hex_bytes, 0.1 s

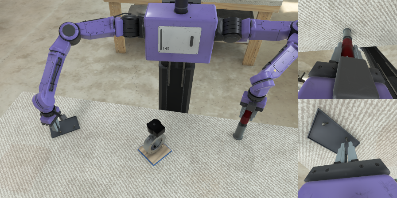R -506 968 749, -5 100 2, -27 1 -96, 10. L 428 845 705, -2 100 1, -89 -2 45, 35. Camera 1008, -2 72 70, 100 3 0

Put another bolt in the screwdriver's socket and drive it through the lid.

807804821800800800E3E800800800800800800FFF
